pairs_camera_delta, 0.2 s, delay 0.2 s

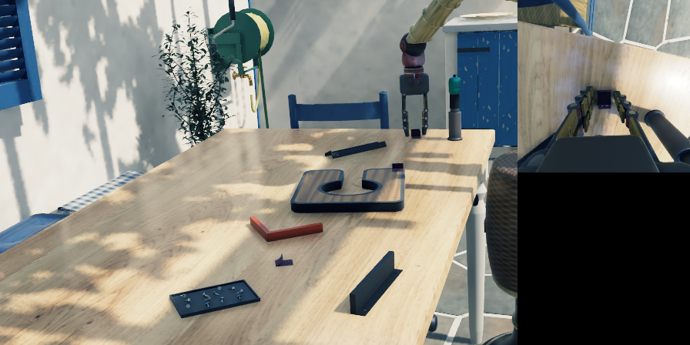R 518 -145 2530, 8 96 26, 99 -4 -15, 42. Base. Camera 591, -8 -96 -26

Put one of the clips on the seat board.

position x=+0 y=+3 z=+1 rotation rx=+0.0 ry=+0.5 rz=+0.1 grip=-40 | base forward=+0 left=+0 turn_left=+0.0
